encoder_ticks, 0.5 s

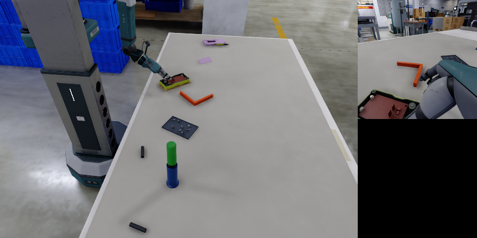R joints 102 57 127 -59 55, -5 -498 847, 39 -54 -75, -79 -61 3, 71, tips 15 -12 123, 15 104 124, 7 44 74. Torso joints 710. Base. Camera -1162 -721 1551, 74 10 -66, 13 -99 0
3204,2699,3495,1378,2670,71,15,-12,123,15,104,124,7,44,74,710,0,0,2048

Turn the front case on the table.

3203,2699,3496,1378,2671,71,15,-12,123,15,106,124,7,44,73,710,21,0,2049
